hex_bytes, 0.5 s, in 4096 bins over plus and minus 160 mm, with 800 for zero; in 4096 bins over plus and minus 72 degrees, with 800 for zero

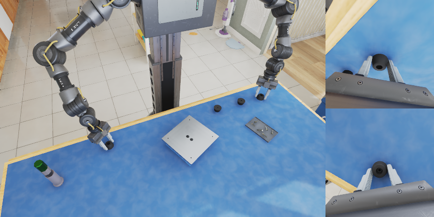R -310 912 548, 27 95 -14, -46 0 -89, 42. L 603 914 887, -14 95 -27, 89 0 -46, 44. Base. Camera 929, -2 75 66, 100 2 0

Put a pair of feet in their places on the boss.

96D7D76608087FF7DEB4B6917B667880580481BB1C800800800
